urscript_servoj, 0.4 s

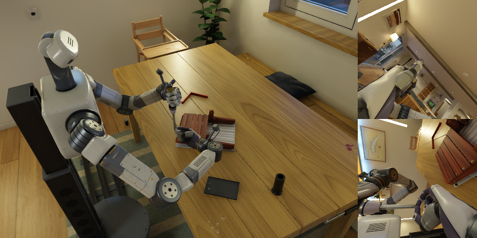R joints 42 39 -55 78 147 -88 26, 430 -101 209, -81 48 34, 33 85 -42, 0, tips 18 42 106, 19 54 108, 6 45 62, -10 43 56, -22 42 51. L joints 37 10 -41 104 126 -43 17, 394 -131 415, -72 -65 23, -69 64 -33, 0, tips 69 -93 80, 22 -49 86, 5 -42 81, -11 -41 78, -29 -45 74. Torso joints 681. Base. Camera 132 -1002 1037, 27 73 -63, 92 -40 -7
servoj([0.7327, 0.6850, -0.9579, 1.3590, 2.5608, -1.5274, 0.4526]) # right
rq_move(255) # right
set_thumb([0.018, 0.042, 0.106]) # right
set_index([0.019, 0.054, 0.108]) # right
set_middle([0.006, 0.045, 0.062]) # right
set_ring([-0.010, 0.043, 0.056]) # right
set_little([-0.022, 0.042, 0.051]) # right
servoj([0.6505, 0.1751, -0.7187, 1.8123, 2.1911, -0.7436, 0.2895]) # left
rq_move(255) # left
set_thumb([0.069, -0.093, 0.080]) # left
set_index([0.022, -0.049, 0.086]) # left
set_middle([0.005, -0.042, 0.081]) # left
set_ring([-0.011, -0.041, 0.078]) # left
set_little([-0.029, -0.045, 0.074]) # left
set_torso([0.681])
set_base([0.000, 0.000, 0.0000])

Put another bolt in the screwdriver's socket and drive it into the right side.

servoj([0.6832, 0.6071, -0.8647, 1.2935, 2.5593, -1.6007, 0.2317]) # right
set_thumb([0.019, 0.052, 0.101]) # right
set_index([0.022, 0.041, 0.096]) # right
set_ring([-0.010, 0.043, 0.055]) # right
set_little([-0.021, 0.041, 0.051]) # right
servoj([0.6525, 0.1773, -0.7200, 1.8140, 2.1888, -0.7423, 0.2925]) # left
set_thumb([0.065, -0.095, 0.080]) # left
set_index([0.022, -0.048, 0.083]) # left
set_middle([0.005, -0.043, 0.076]) # left
set_ring([-0.011, -0.041, 0.074]) # left
set_little([-0.029, -0.044, 0.072]) # left
set_base([0.000, 0.000, 0.0002])
